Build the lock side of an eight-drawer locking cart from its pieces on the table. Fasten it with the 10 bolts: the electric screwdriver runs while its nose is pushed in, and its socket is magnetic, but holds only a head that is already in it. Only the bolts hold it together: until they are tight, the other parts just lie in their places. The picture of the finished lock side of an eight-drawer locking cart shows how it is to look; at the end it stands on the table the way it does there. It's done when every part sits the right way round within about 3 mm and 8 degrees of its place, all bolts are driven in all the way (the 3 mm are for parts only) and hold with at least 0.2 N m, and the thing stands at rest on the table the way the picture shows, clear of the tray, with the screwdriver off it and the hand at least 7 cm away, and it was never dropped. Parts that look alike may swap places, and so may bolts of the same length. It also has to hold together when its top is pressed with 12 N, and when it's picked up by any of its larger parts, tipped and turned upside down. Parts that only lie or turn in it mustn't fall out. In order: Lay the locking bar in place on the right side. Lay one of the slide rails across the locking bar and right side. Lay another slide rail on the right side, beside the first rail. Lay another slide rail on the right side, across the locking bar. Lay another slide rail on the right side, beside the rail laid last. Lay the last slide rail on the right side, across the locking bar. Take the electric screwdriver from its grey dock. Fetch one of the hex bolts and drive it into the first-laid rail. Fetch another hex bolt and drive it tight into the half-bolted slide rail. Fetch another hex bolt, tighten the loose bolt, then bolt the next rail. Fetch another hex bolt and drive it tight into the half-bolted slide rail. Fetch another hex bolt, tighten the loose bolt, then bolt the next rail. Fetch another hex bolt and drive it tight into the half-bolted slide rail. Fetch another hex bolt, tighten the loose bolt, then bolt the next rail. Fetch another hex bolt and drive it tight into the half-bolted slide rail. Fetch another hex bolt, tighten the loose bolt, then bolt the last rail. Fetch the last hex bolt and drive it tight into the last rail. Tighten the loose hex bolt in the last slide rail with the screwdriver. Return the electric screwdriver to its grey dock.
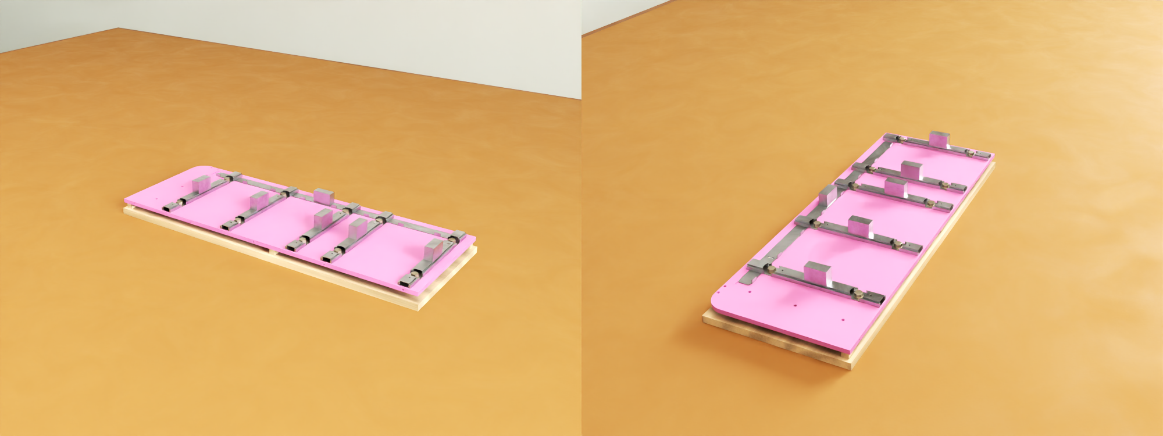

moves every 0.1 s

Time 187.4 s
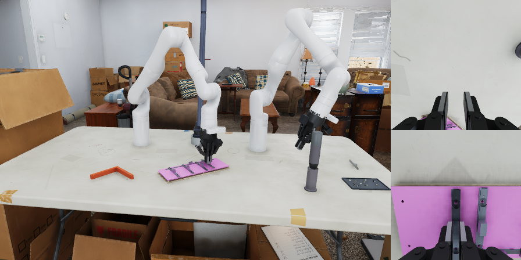C516 R515626561499600500412500452007e475489597 L614604544462593505506508400020e612472583

L550510506509476491500
L549510506508475491500
L549510508507475491500
L550508508506475490500
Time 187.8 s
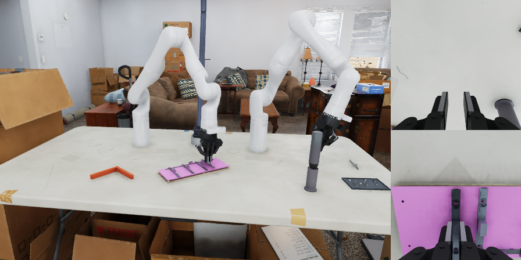C516 R515626561499600500412500452007e475489597 L632607547471596503538515409020e615474580

L550509510506475491500
L551509510505475491500
L551510511505475491500
L549511511504474491500
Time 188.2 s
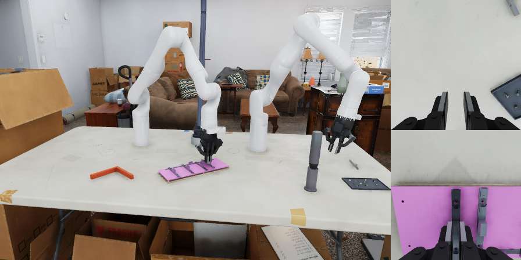C516 R515626561500600500412500452007e475489597 L656611551484599503573514433020e618477576

L549512510503474491500
L550511510502474492500
L548511509501476492500
L545512509500477493500
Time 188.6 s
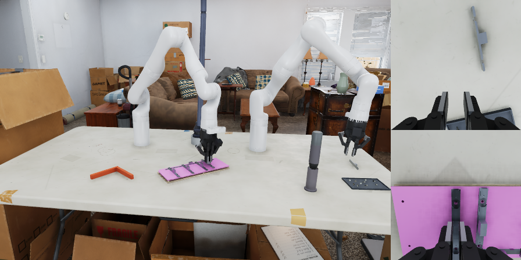C516 R515626561500600500412500452007e475489597 L676616555494600501593506465020e624483571

L537515507500481494500
L528517506500485495500e515512494
L515517504500491496500
L507515503500496498500
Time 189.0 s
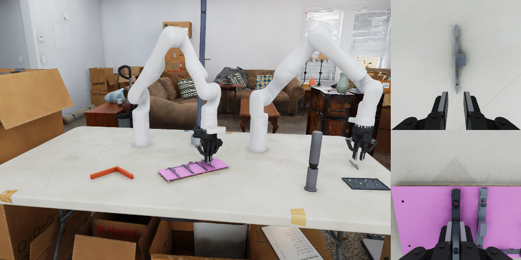C516 R515626561499600500412500452007e475489597 L686623558500600501599500483020e630488568

L500510500
hold
hold
L500500500
hold
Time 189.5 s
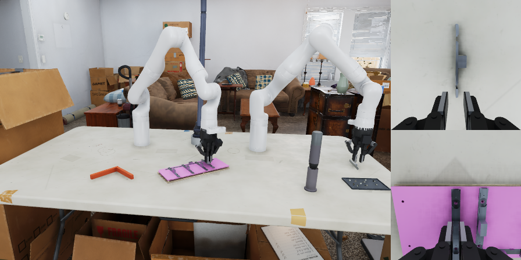C516 R515626561499600500412500452007e475489597 L686625558500600500599500483020e632489567

hold
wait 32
R500501500 L500503500
R500502500 L500507499
R500504500 L500512500
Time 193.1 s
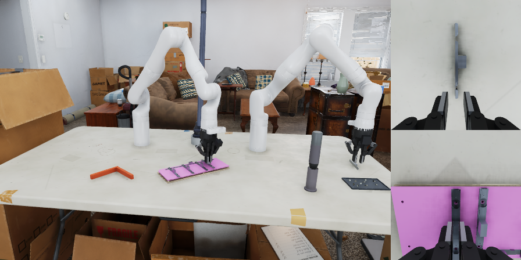C516 R515627561499600500412500452007e475490597 L686626557500600500599500483020e632490567

R500503500 L501516500
R500502500 L501516501
L500513500
L500507500
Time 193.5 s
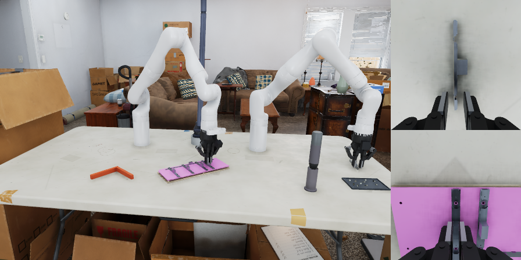C516 R515627561499600500412500452007e475490597 L687631557500600501599500483020e635493565

hold
hold
L500499500500500500480
hold
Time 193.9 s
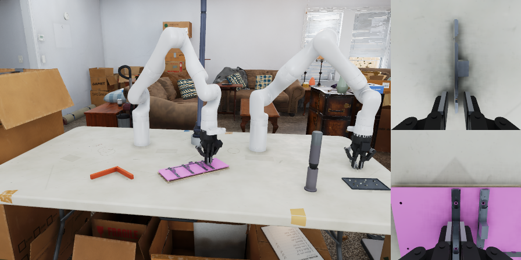C516 R515627561499600500412500452007e475490597 L686633558500600501599500483020e635494565

hold
hold
hold
hold
hold
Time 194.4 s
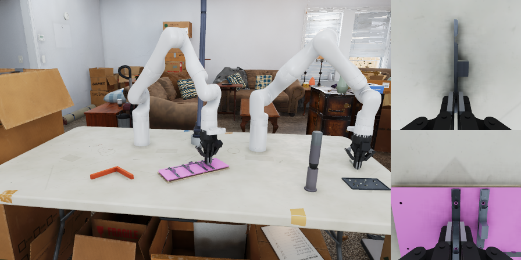C516 R515627561499600500412500452007e475490597 L686633558500600500599500483003e635494565

hold
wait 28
R500500500500500500514
R500500500500500500510
hold
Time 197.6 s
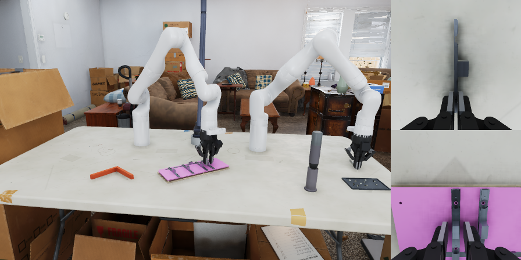C516 R515628561499600500412500452020e475490597 L686633558500600501599500483003e635494565

R500500500
hold
hold
R500500500
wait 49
R500499500 L500495500
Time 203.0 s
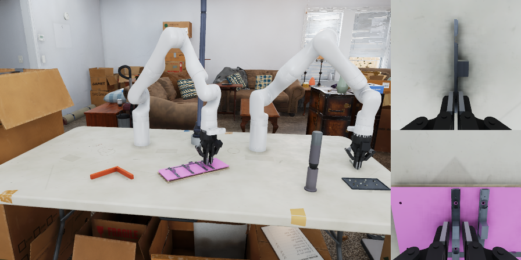C516 R515628561499600500412500452017e475490597 L686633558500600501599500483003e635494565

R500498500 L500488500
R501496500 L495478498500502500500
R501495500 L487473497500506502500
R501492499 L475473494500513504500
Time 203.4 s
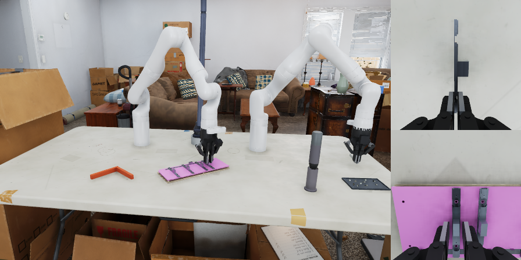C516 R515626561499600500412500452017e475489597 L684625557500600500598500479003e631489567

R500490499 L464478493501518506500
R499488499500501499500 L453484489500522507500
R498487499 L449488489499524507500
R497485498500502498500 L449490489498526508500
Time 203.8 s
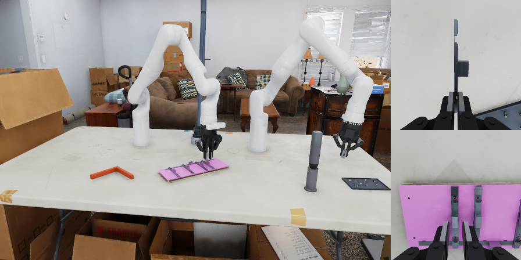C516 R514621561501600500412501453017e473487599 L664617553490599501584509447003e623482572

R496484498500503497500 L449492489498526508500
R493484498500504496500 L449491488497525509500
R493484498499505495500 L448491488497525509500
R492484497499506494500 L448490489496525508500
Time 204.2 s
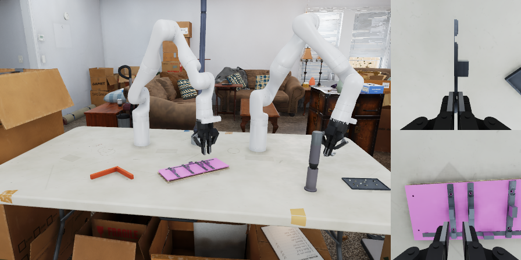C516 R512614560507600499409506458017e466482601 L643613548479598503558515420003e617477575

R491484495500507493507 L447490490495525509500
R490485494500507492500 L447491493494525509500
R489487495500507492500 L449492493493524509500
R489487495500507492500 L448493494493524509500e498495509
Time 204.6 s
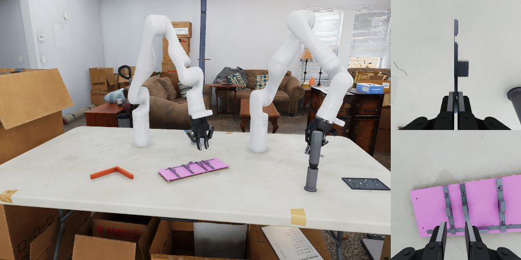C516 R508608558518598497407516468024e456477602 L621610545468595505523512404003e613474579

R489487494501508492500 L448494494492524509500
R490487495501507492500 L447495497491523509500
R490488494501507492500 L448495498490523510500
R490487494501507492500 L448494500490523510500
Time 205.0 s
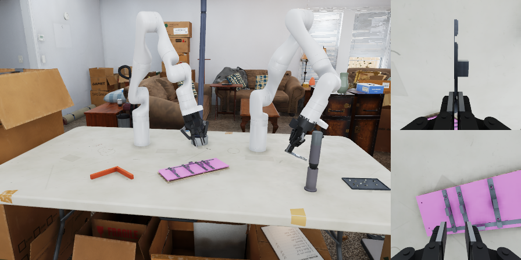C516 R504602555528596496406527478024e446473604 L599608544458591506488501401003e612472581

R489487494502507492500 L448495501490523509500
R489487494502507491500 L447495501489522509500
R489488494502507491500 L446496502488522510500
R489487494502507491500 L446495503487521510500
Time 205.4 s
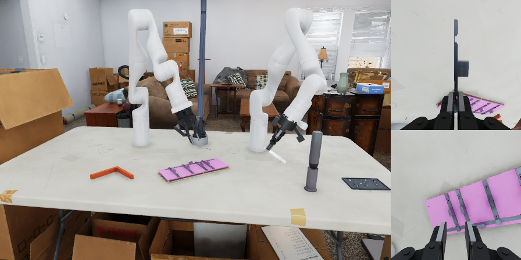C516 R499597553539592494408538488024e436470604 L576606544449585508457482411003e611472582

R489487494502507492500 L446495504487521510500
R489487495502507492500 L446494505487521510500
R490487496503506492500 L446494506486520510500
R490488496503506492500 L447494507485520510500e508505494
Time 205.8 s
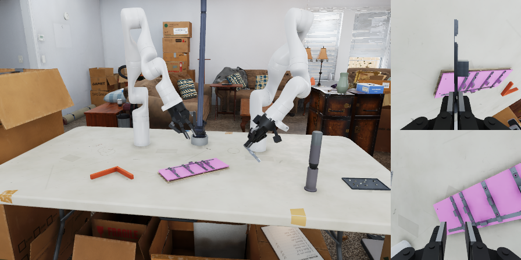C516 R494591551549587493413549498024e428469606 L553604547440579509437460434003e611473580

R491490496503505492500 L447494506485519511500
R493492495502505493500 L448495506484519511500
R494493494502505493500 L448496506484518511500
R496495496503504494500 L448497508483518511500
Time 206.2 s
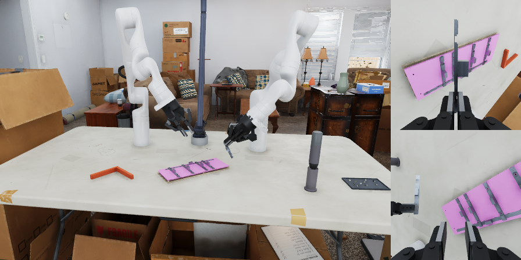C516 R492588549556582491418557506024e422468607 L531602550431572511430438464003e614477574

R496497496503504495500 L447497508483517510500
R500500497502503495500 L449496508483515510500
R502503498501502496500 L453495507484514509500
R503506499 L462496505487511508500
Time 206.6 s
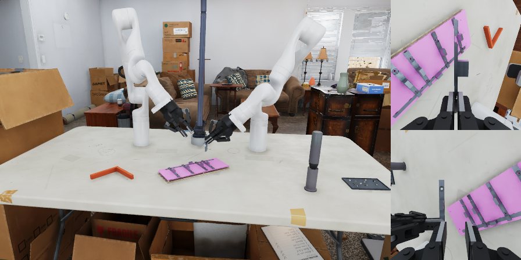C516 R491588548561579491422561511024e419469604 L513600553425566511434426493003e617486563

R503504498 L470497503490508507500
R503503499 L480499501493505505500
R502502500 L488499501495503503500
L495499500
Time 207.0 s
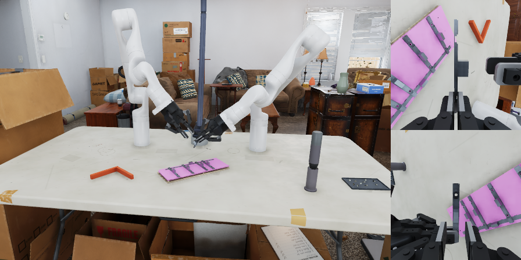C516 R492589547561579491422562511024e419470603 L503599555422561511439421509003e619493555

hold
hold
hold
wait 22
R501502500
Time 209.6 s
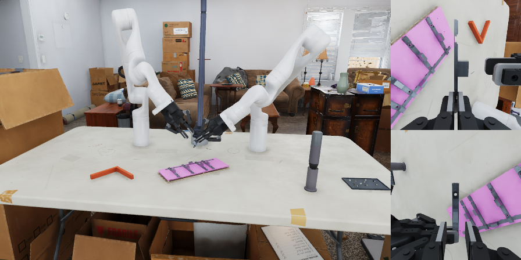C516 R492589547561579491422562511024e419470603 L503599554422561511439421508003e620494555

R504505499
R507509499
R510511498e508505490
R510512498500500501500
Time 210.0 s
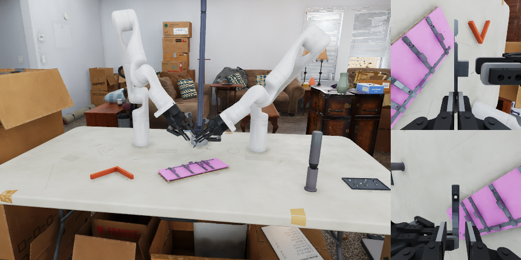C516 R495592546561579491422562511024e420472600 L503599554422561511439421508003e620494555

R509511499
R505507498
R502503499
hold
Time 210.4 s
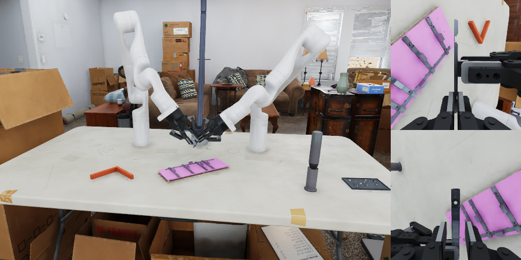C516 R497596546560579491421561511024e422473597 L503599554422561511439421508003e620494555

hold
R500500500500500500476
hold
hold
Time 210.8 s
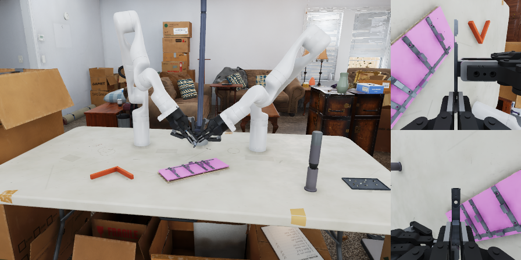C516 R497596546560579491421561511010e422473597 L503599554422561511439421508003e620494555

hold
hold
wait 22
L500500500500500500514
hold
